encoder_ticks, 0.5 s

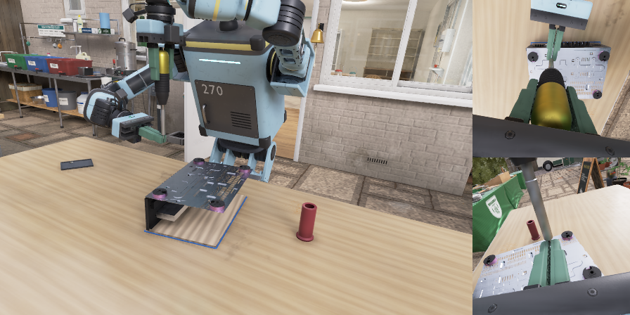R joints 80 26 -66 83 -50 43 -71, 541 49 238, 1 98 -19, 100 -1 0, 2. L joints 133 14 -90 70 -72 101 -35, 540 60 405, 1 0 -100, -100 6 -1, 36. Torso joints 447. Base. Camera 1147 571 480, -84 -41 -35, -45 89 5
2958,2344,1295,2991,1475,2533,1236,2,3564,2204,1019,2849,1233,3195,1646,36,447,0,0,2048

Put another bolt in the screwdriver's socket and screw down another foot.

2956,2345,1295,2993,1474,2531,1236,10,3565,2203,1020,2847,1235,3197,1646,0,447,0,0,2048
